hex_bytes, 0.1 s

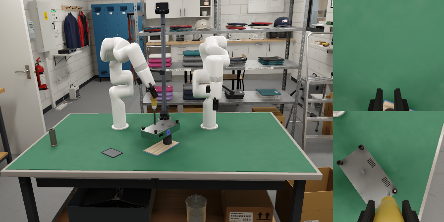R -87 420 1576, 37 93 8, 24 0 -97, 35. L 272 528 1640, 0 100 0, -26 0 -97, 14. Camera 797, -1 32 95, 100 3 0

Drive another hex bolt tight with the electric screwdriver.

7CE817823800800800FFF800800800800800800D6E
